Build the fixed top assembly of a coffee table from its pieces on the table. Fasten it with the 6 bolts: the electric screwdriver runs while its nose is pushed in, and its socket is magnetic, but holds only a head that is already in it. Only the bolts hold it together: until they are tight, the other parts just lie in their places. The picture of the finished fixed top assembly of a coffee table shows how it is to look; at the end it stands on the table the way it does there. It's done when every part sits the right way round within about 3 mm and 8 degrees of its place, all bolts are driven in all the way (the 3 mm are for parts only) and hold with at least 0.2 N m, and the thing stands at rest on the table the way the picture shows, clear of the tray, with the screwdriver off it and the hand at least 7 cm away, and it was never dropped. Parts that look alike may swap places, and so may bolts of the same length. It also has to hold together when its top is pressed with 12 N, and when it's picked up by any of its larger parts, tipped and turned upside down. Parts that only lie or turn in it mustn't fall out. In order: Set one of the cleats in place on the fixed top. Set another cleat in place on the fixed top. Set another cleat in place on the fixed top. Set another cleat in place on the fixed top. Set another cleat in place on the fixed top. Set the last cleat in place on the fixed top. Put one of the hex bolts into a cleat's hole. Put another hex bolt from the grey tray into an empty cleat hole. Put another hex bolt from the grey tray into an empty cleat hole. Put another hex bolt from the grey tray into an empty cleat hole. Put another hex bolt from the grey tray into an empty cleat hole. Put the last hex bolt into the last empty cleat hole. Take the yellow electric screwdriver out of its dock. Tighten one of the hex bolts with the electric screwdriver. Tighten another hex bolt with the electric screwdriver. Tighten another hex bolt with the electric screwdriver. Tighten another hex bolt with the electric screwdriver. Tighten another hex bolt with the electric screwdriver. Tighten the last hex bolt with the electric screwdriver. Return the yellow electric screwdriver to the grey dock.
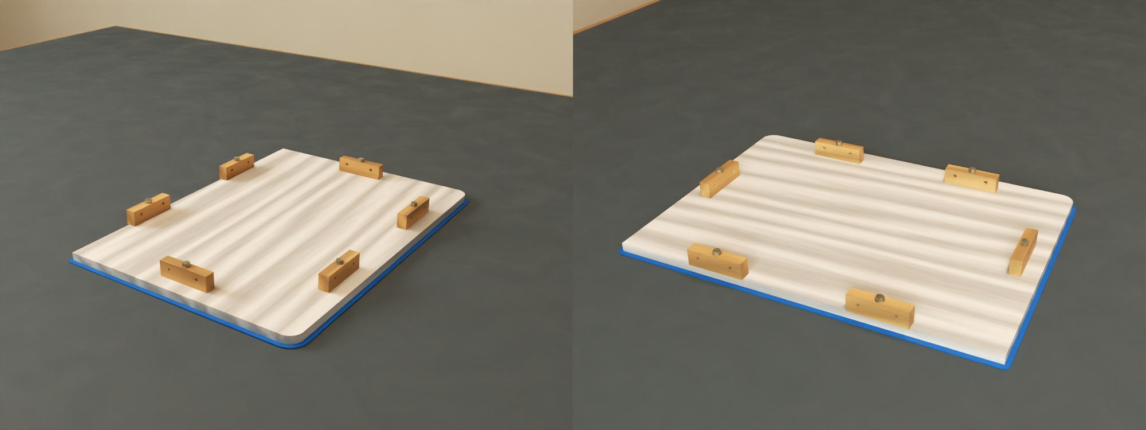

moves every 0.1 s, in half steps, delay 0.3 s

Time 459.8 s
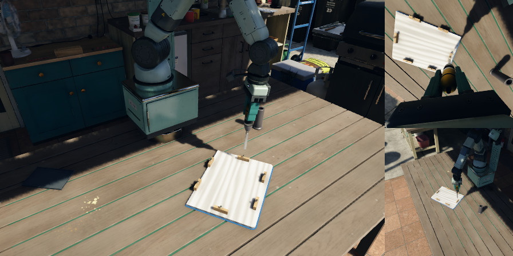C534 R548624454492600499488500599032e509505485

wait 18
R500504500
R500512500
R500518500
R500520500
R500518500
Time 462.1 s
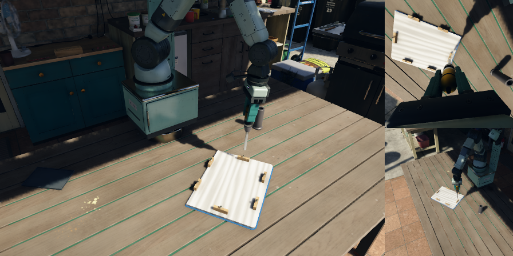C534 R548626454492600499488500599032e510505485

R500516500
R498510499
R498506499
R500504500
hold
